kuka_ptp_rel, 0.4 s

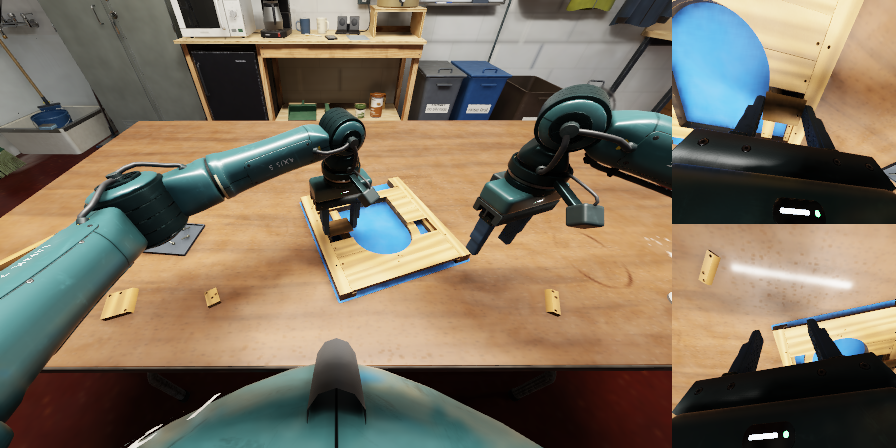R joints 88 63 -78 117 -87 99 -146, 401 -267 112, 0 1 -100, -34 94 1, 62. L joints 79 8 -76 74 -104 98 84, 503 -8 52, 1 0 -100, -33 94 0, 52. Torso joints 260. Base. Head 0 44. Camera 111 0 432, 72 0 -69, 0 -100 0

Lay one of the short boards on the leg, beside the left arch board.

L: PTP_REL {A1 0.19, A2 -2.28, A3 -1.18, A4 -4.07, A5 -0.02, A6 1.03, A7 -0.95}
L: GRIP(49.3)
